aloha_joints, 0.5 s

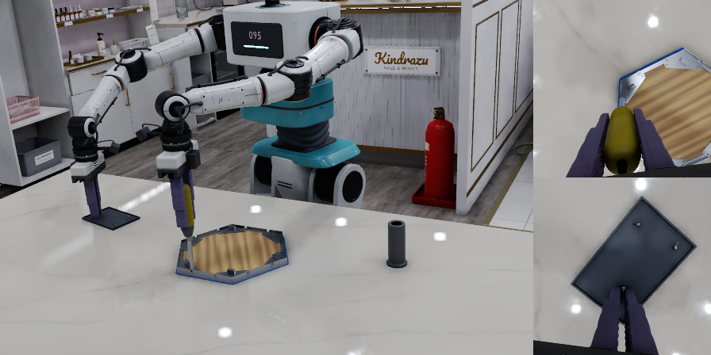R joints 77 28 -105 54 -87 66 -99, 581 -269 15, 0 0 -100, 82 57 0, 8. L joints 80 18 -76 39 76 -89 139, 635 234 146, 0 0 -100, -87 -49 0, 34. Torso joints 394. Base. Camera 1464 1359 721, -66 -68 -34, -70 71 -7
[1.401, 0.316, -1.334, 0.688, 1.326, -1.561, 2.432, 0.26, 1.352, 0.496, -1.833, 0.940, -1.515, 1.161, -1.724, 0.06, 0.394, 0.000, 0.000, 0.000]

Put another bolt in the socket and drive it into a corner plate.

[1.395, 0.309, -1.333, 0.674, 1.323, -1.554, 2.425, 0.19, 1.349, 0.490, -1.833, 0.933, -1.515, 1.160, -1.726, 0.00, 0.394, 0.000, 0.000, 0.000]
